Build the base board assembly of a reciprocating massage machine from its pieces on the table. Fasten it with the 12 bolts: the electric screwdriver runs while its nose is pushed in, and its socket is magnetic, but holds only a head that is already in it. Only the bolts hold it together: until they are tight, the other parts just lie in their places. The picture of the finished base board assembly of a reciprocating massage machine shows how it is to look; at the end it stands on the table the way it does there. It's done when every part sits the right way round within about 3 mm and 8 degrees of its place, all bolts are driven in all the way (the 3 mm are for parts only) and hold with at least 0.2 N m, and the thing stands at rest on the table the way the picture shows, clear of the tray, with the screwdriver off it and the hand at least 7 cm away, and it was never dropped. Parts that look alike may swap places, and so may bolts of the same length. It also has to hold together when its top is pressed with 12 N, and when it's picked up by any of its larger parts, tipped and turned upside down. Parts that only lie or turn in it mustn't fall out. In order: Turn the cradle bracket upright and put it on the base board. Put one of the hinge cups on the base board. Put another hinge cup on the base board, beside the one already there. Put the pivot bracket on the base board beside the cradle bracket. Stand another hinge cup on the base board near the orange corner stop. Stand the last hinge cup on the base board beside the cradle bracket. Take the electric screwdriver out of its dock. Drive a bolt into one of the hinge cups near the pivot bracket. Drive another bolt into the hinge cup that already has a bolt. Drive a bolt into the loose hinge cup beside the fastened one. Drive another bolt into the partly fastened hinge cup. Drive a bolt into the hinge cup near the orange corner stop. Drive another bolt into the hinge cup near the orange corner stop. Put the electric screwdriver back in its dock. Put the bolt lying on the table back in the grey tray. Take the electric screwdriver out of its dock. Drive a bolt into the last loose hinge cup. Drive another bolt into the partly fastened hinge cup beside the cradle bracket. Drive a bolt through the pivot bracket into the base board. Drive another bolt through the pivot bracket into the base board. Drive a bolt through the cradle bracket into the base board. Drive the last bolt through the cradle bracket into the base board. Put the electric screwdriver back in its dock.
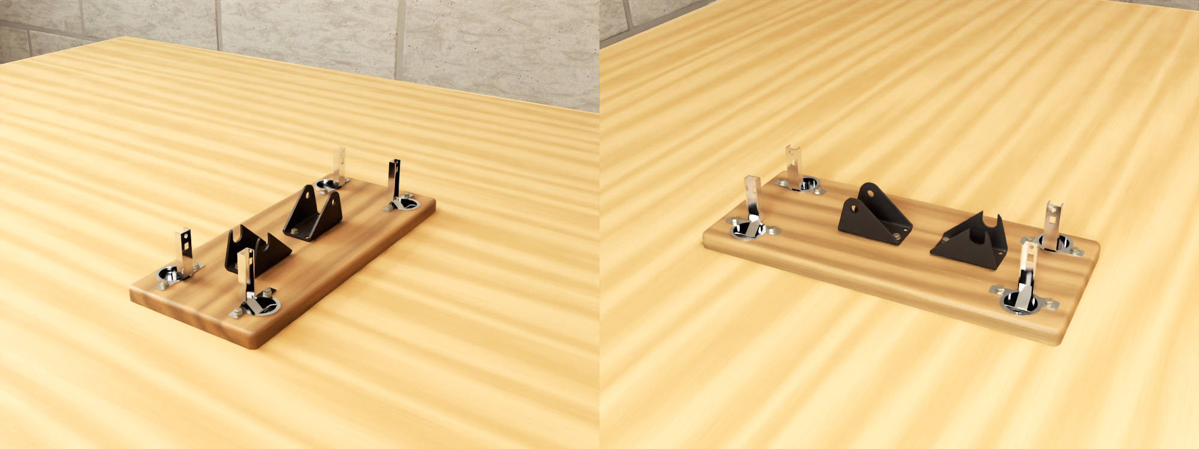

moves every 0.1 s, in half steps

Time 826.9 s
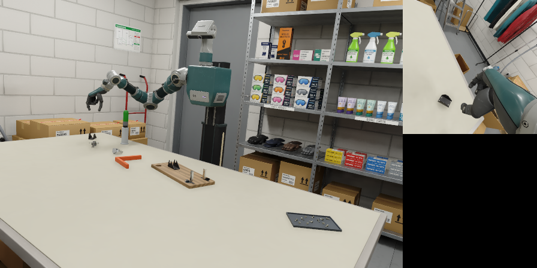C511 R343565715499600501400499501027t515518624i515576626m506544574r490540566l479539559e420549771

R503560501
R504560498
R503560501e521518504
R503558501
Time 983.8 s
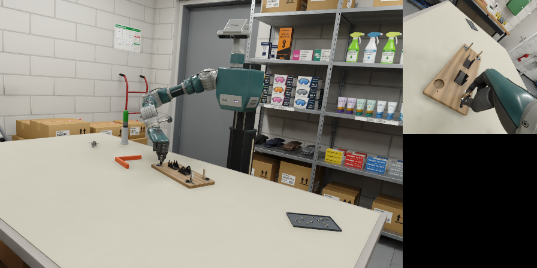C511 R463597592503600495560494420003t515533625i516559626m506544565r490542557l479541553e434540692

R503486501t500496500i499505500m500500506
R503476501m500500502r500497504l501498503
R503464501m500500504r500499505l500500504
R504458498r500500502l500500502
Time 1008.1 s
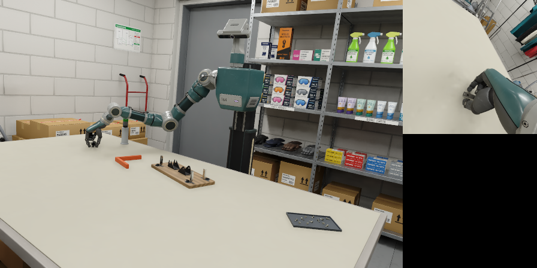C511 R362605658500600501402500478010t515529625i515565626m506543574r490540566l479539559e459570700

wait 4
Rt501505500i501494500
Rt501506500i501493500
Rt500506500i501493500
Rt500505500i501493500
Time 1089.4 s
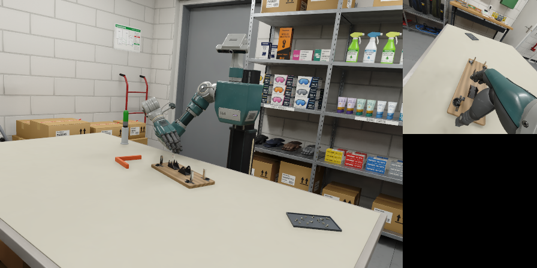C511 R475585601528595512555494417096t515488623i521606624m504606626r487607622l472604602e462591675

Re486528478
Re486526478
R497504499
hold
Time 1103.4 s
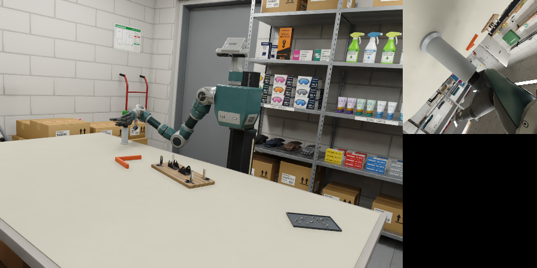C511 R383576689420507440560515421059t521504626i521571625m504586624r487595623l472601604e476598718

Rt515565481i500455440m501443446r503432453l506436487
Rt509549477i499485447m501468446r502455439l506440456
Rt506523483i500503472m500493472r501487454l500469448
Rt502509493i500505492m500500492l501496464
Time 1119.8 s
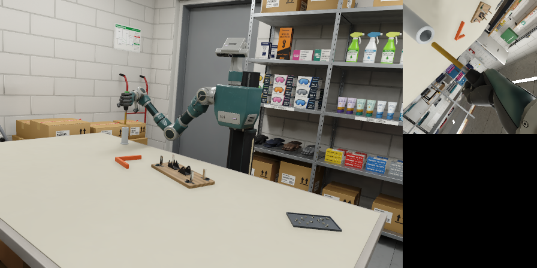C511 R382548688420507441560515421000t535563603i520537568m505537568r491533565l478531562e465589723

hold
Rm500507490
hold
Ri501510490
hold
Rr499509485
hold
hold
hold
hold
hold
Ri502510490
hold
hold
Rl500508484
hold
hold
Ri501510490
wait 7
Rl501508484
Ri500510490
hold
Rr499509484
hold
hold
Ri501510490
hold
hold
hold
Rm501507490
hold
hold
hold
Ri502510490
Rm500506489
Rr500510485
hold
Rm499507490
hold
hold
Ri501510490
hold
hold
hold
hold
Rr499510485
Ri500510490
hold
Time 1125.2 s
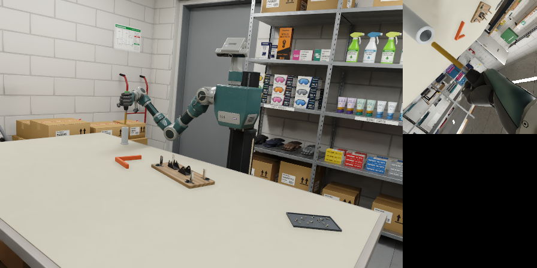C511 R382548688420507441560515421000t535563603i520537568m505536568r491532564l478531562e465589723

hold
hold
hold
hold
Ri501510490m500507490
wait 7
Ri502510490
hold
hold
hold
hold
hold
Rl500508484
hold
Ri501510490
hold
hold
hold
Rr499510485
hold
hold
hold
Ri500510490
hold
hold
hold
hold
Ri501510490
hold
Rl501508483
hold
hold
hold
hold
Ri502510490
hold
Rm501507489
hold
hold
hold
Rm500507490
hold
hold
Rm499507490
Ri501510490
hold
hold
hold
hold
hold
Ri500510490
hold
Rl501508484
Rr499510486
hold
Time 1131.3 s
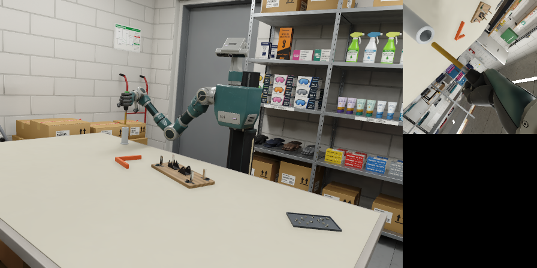C511 R382548688420507441560515421000t535564603i519538568m505536568r491533565l478531562e465589723

hold
Ri501510490
hold
hold
hold
hold
Ri502510490
Rm500506489
hold
Rr499510485l500508484
hold
hold
hold
hold
hold
Rr500510485
Ri501510490
hold
Rm500507490
hold
hold
Rl501508484
hold
hold
Rr499509485
hold
hold
Ri500510490
hold
hold
hold
Ri501510490
hold
hold
hold
hold
hold
hold
hold
Ri502510490
hold
hold
Rl500508484
hold
hold
hold
Ri501510490
hold
Rr499509484
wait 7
Rl501508484
Rr499510485
hold
hold
hold
hold
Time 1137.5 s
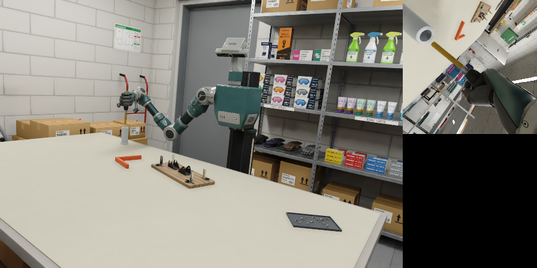C511 R382548688420507441560515421000t535564603i520537568m506536568r491532564l478531562e465589723

R504494500
R504488500
R502482499499502498500i500510490
R502478499
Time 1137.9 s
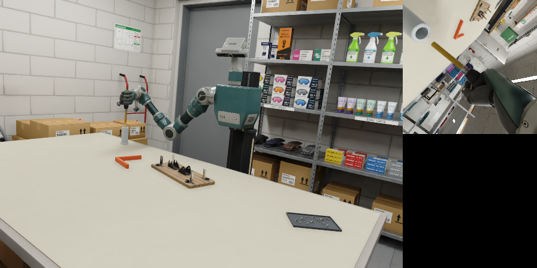C511 R382545688419507441559514421000t535564603i520537568m506536568r491532564l478531562e464588724

R502480499
Ri501510490
R503496501
hold
Rr500510485
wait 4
R504500498
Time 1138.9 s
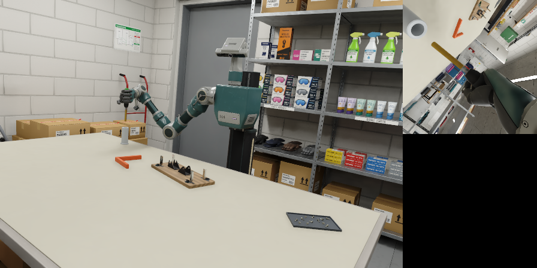C511 R382544689419507441559514421000t535564603i520538568m506536568r491532564l478531562e463587724

Re507492501
Ri502510490e513486499
R503498501r499510485e514482496
R503500501502500499500e514482496
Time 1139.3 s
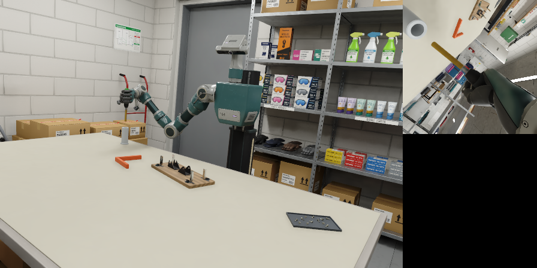C511 R382544688419507441559514421000t535564603i520537568m506536568r491532564l478531562e465585723

Re516478496
Re517476493
Ri501510490e517474493
Re517474495
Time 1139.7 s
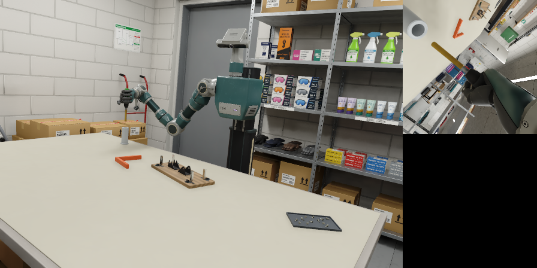C511 R382544689419507441559515421000t535564603i520537568m506536568r491532564l478531562e469580722

Re517472495
Re515472494
Re516466491
Re518462490
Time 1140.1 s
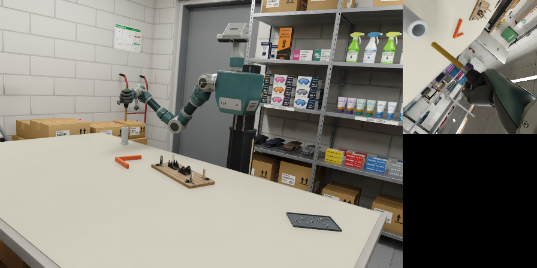C511 R382544689419508441559514421000t535564603i520537568m506536568r491532564l478531562e472576721

R504498498l500508484e517468493
hold
Re506484498
R503496501
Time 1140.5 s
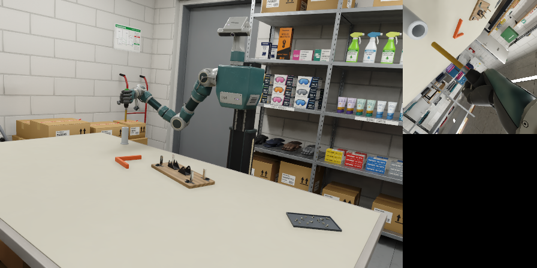C511 R382544688419508441559514421000t535564603i520537568m506536568r491532564l478530562e475571719

Rm499507490
hold
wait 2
Rm500507490
hold
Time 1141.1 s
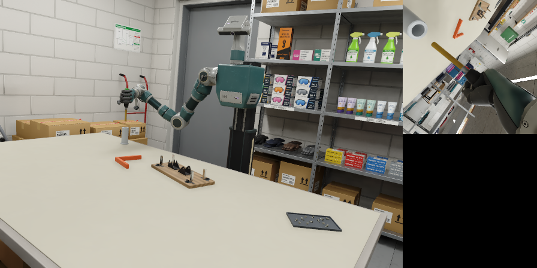C511 R382544689419508441559515421000t535564603i520537568m505536568r491532564l478530562e475570719

hold
hold
hold
Ri500510490r499510486
hold
Rl501508484
Ri501510490
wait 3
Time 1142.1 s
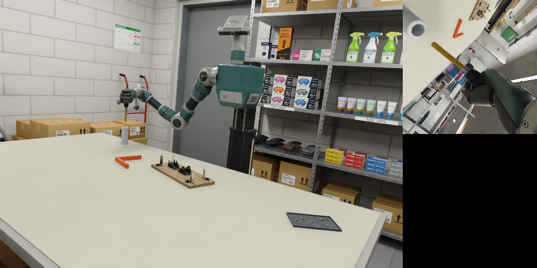C511 R382544689419508441559515421000t535564603i520538568m505537568r491533565l478531562e475570719

Re506490519
Re517482545
Re519476561
Rm500507490e518474564
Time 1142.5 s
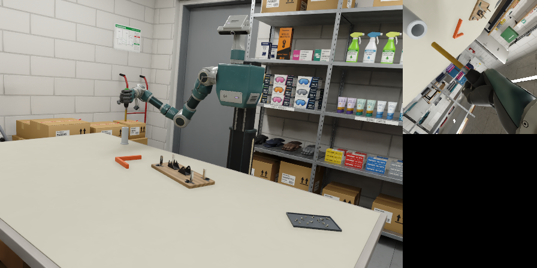C511 R382544688419508441559515421000t535564603i520538568m505537568r491533565l478531562e478567727

Ri502510490e518470562
Re516466558
Re513462555
Rr499510485e507472538
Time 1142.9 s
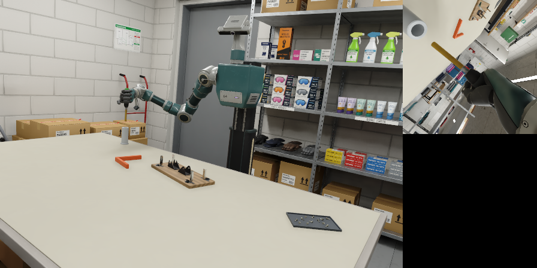C511 R382544689419508441559515421000t535564603i520538568m505537568r491533565l478531562e481560740

R502498499
hold
hold
Ri501510490
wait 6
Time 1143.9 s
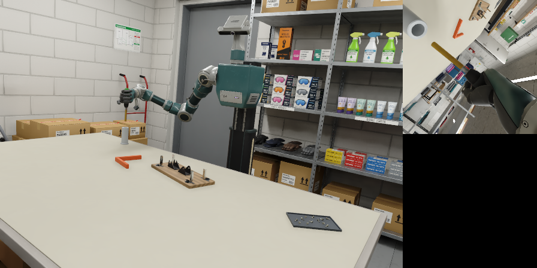C511 R382544689420508441559515421000t535564603i520538568m505537568r491533564l478531562e482559742

hold
R506498493
R510498483500502500500
R518500466
R527504447500502500500e519512494
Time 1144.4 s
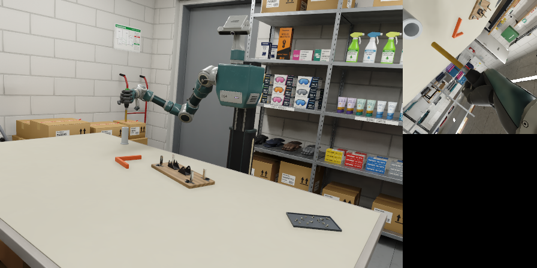C511 R383544686419507442559514420000t535564603i520538568m505537568r491533564l478531562e483561741

R535504433500504500500
R539506427
R539506423500502500500
R538506421500502500500l500508484e514514492
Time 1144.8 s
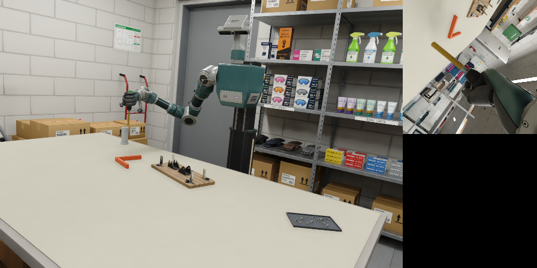C511 R390545671418507444557514419000t535564603i520538568m505537568r491533564l478531562e488565738

R538504421500504500500
R539504423
R539504423499502498500
R539506423501502497500
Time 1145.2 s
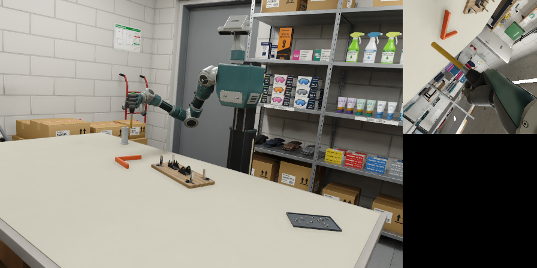C511 R399547652416506446554514417000t535564603i520538568m505537568r491533564l478530562e490567736

R539506423502502499500
R537504423500502500500
R537504423499502498500
R539506423500504500500m501506489
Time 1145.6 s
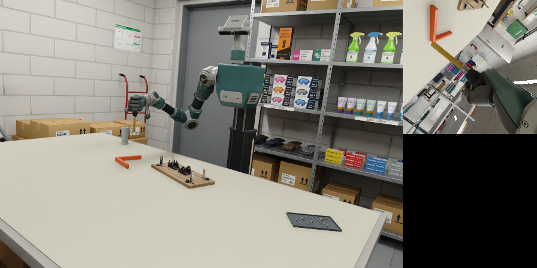C511 R406548635415507448553514416000t535564603i520538568m505537568r491533564l478530561e489570731

R539506423l500509486e503530446
R541504424499502498500
R541504424499502498500
R539506423i501509489l500510487e517532423
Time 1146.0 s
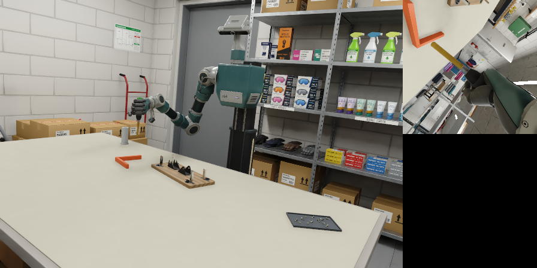C511 R415550618414506450550513415000t535564603i520538568m506537568r491533564l478530561e491577717

R539506423500502500500m500506489l501510487
R539506423501504497500
R538504425501504497500
R537504428e508510447
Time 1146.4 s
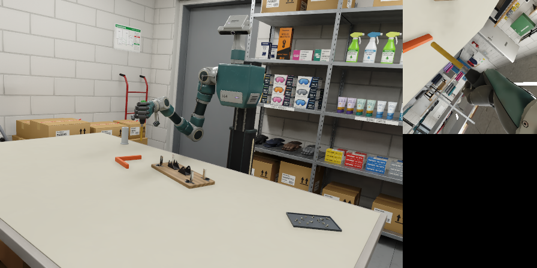C511 R421551603412506452548513413000t535564603i520538568m506536568r491533564l479530561e497583699

R533504438500502500500l500510488e494502470
R523502458m499507490e486500487
R516500476e485498495
R509498490r500509485
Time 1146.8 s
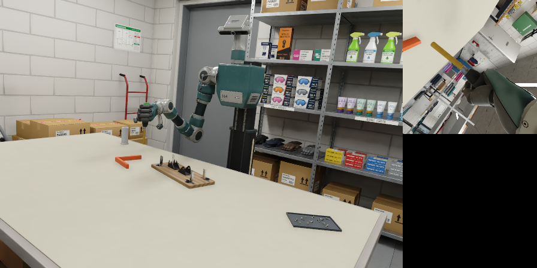C511 R427552591412506454547513413000t535564603i520538568m505537568r491533564l479530561e495583694

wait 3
Rm500506489l500509488
hold
hold
B500501500
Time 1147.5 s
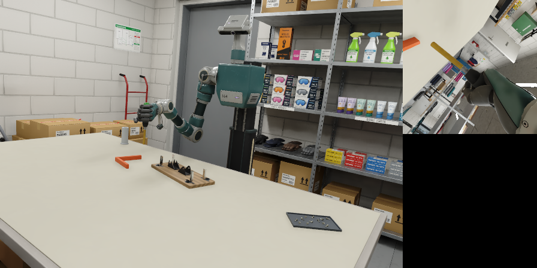C511 R427552591412506453547513413000t535564603i520538568m505537568r491533564l479530561e495583694

B500505500
B500511500
Rr499509484 B500518500
Rl499509489 B500524500
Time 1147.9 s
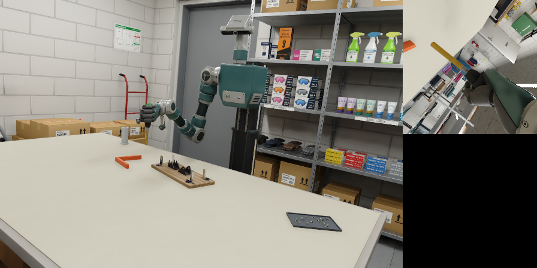C511 R431552588412506453547513413000t535564603i520538568m505537568r491533564l479530561e498583691

B500529500
B500534500
B500539500
B500544500
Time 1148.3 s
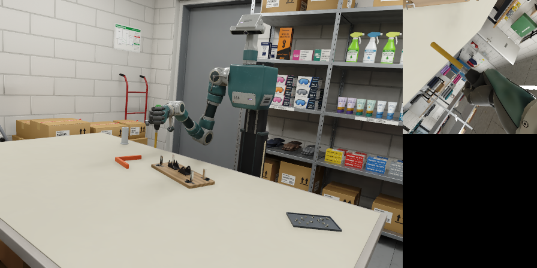C511 R444552578412506453547513413000t535564603i520538568m505537568r491533564l478530562e510583683

B500549500
B500553500
Rl500509489 B500556501
B499560501
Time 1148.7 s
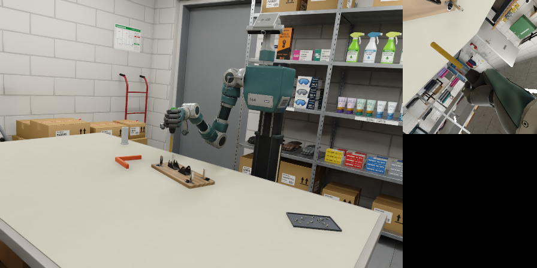C511 R463552563412506453547513413000t535564603i520538568m505537568r491533564l478531562e528583669

B499564500
B500566500
Ri501509488r499509485 B500568500
B500570501
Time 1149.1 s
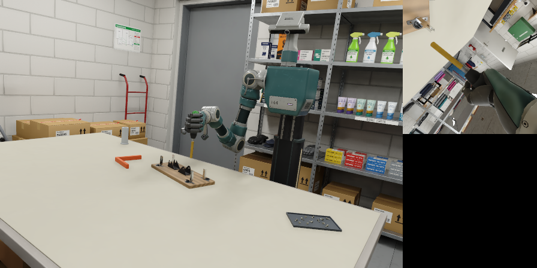C511 R486552546412506453547513413000t535564603i520538568m505537568r491533564l478531562e551583651

Rl501509488 B500572500
B500573500
Rm501506489 B499573500
Rl500509488 B499573501
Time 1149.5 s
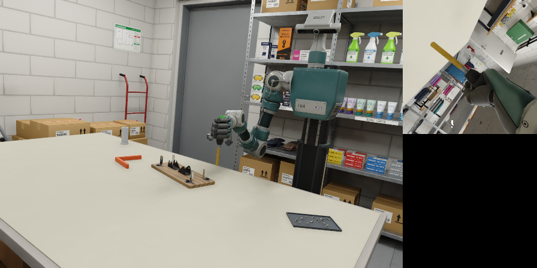C511 R512552526412506453547513413000t535564603i520538568m506537568r491533564l479531562e576583632

B500573501
R503498501m500506489 B500572500
B500570500
B500568500
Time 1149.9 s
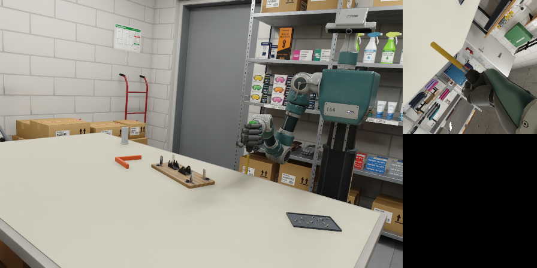C511 R537552507412506453547513413000t535564603i520538568m506537568r491533564l478531562e602583613

B500566501
B500563501
B500560500
B500556500
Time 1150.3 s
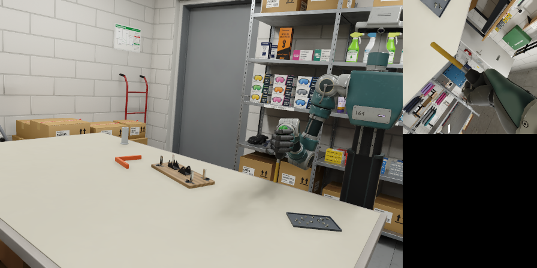C511 R559552490412506453547513413000t535564603i520538568m506537568r491533564l478531562e624583596

B499552500
B499548500
B500543500
B500538500
